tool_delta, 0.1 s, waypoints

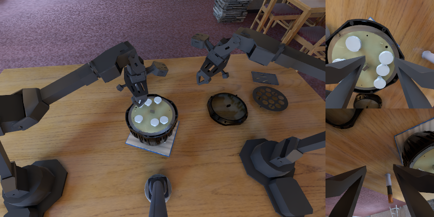R 153 405 438, -26 94 22, -63 1 -78, 45. L -93 441 362, -1 100 -1, -37 0 93, 48. Head -6 54. Camera 659, 0 81 59, 100 0 0

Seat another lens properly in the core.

R500500500500501499499 L511472480500499493501 E503500
